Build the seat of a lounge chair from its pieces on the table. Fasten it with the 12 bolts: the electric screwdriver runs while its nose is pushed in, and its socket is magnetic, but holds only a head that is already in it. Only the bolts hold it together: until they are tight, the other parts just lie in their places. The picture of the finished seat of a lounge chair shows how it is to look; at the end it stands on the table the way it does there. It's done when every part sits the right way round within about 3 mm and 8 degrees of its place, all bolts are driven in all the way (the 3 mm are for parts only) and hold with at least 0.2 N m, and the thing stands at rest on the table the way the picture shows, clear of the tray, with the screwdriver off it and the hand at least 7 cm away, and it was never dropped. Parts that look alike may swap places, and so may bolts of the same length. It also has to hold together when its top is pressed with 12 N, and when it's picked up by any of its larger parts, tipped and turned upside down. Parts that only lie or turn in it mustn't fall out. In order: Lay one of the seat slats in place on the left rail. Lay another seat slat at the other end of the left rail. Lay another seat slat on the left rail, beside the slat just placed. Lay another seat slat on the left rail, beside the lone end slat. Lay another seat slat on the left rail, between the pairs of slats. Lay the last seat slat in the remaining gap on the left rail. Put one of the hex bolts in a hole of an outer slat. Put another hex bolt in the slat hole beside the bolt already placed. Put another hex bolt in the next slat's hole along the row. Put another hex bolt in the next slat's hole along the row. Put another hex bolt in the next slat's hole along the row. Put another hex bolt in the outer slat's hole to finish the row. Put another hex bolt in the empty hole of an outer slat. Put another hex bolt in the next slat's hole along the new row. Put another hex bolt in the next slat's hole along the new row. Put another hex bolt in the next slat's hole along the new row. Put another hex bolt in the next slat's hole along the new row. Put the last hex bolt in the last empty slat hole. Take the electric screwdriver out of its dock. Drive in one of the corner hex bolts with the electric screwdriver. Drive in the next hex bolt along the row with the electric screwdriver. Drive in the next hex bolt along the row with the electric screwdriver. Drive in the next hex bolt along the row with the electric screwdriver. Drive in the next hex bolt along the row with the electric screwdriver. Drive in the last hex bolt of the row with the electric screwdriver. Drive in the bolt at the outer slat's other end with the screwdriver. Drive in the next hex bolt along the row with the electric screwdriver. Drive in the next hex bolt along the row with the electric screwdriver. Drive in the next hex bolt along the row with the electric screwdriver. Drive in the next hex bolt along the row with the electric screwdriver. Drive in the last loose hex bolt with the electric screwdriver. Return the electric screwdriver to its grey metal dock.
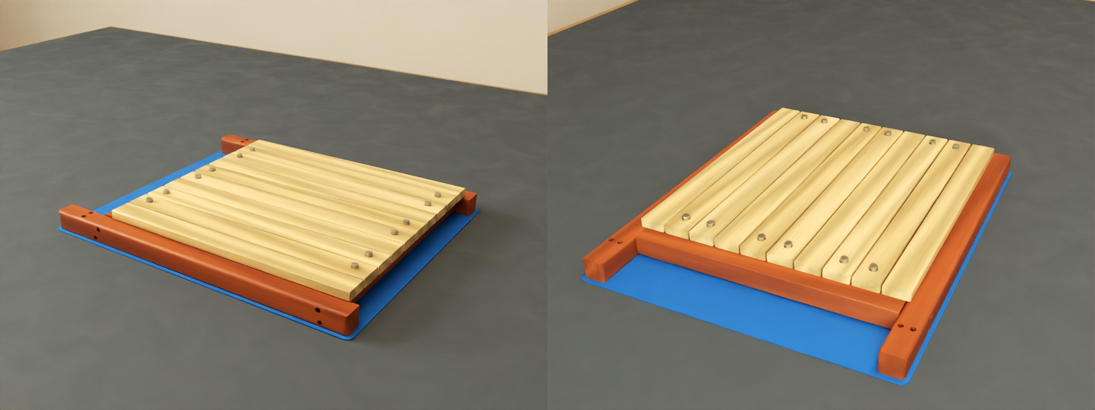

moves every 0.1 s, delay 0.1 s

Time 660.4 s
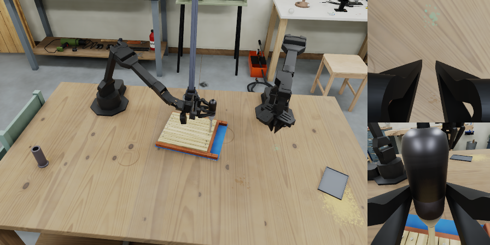C541 R534708510597526497498495400036 L596713478502600495557494418016

R500506501500500502500
hold
R500507501
R500507502
R499508502
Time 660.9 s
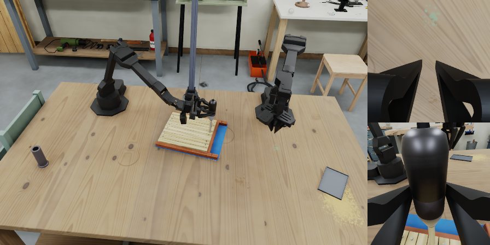C541 R534708511596526497498495400036 L596713478502600495557494418016

R499509502
R498511503501500503500
R498512503
hold
R498512503
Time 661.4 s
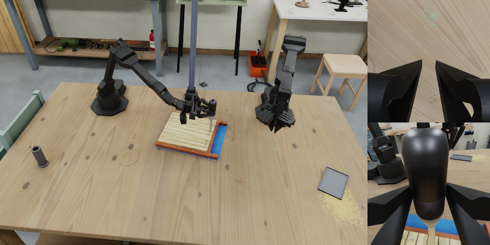C541 R534708511596526497498495400036 L596713478502600495557494418016

hold
R498512504
R498513504
hold
hold
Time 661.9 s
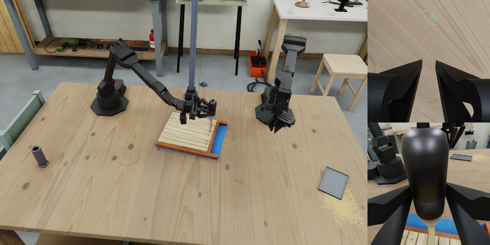C541 R534708510596526497498495400036 L596713478502600495557494418016

hold
hold
R498513503
hold
hold
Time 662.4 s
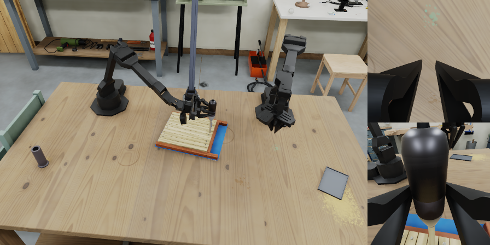C541 R534708511596526496498495400036 L596713478502600495557494418016

R498513503
hold
hold
hold
hold
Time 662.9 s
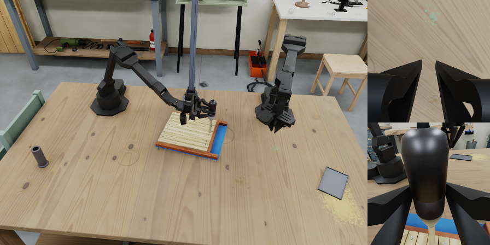C541 R534708511596526497498495400036 L596713478502600495557494418016

hold
hold
hold
hold
hold
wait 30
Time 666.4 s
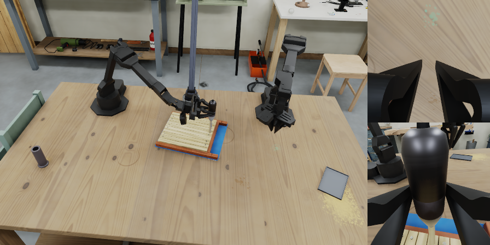C541 R534709511596526497498495400036 L596713478502600495557494418016

hold
R499495501500500499500
R500472499498500495500
R501458498497500492500
R501451497497500491500
R501447497
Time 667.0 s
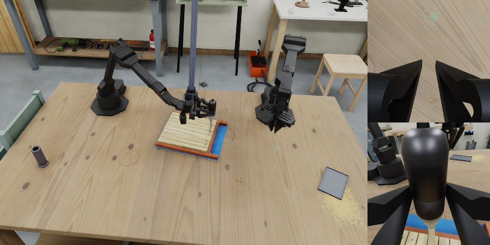C541 R534708511597526497498495400036 L596713478502600495557494418016

R500442496
R497443496497501491500
R492452496496501491500
R487463492496502489500
R480470488497502486500
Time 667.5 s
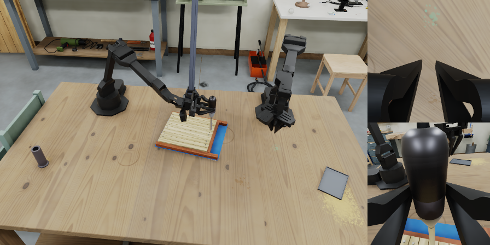C541 R533702510597523496497495400036 L596713478502600495557494418016

R479476484498503486500
R482481484499503487500
R487481487
hold
hold
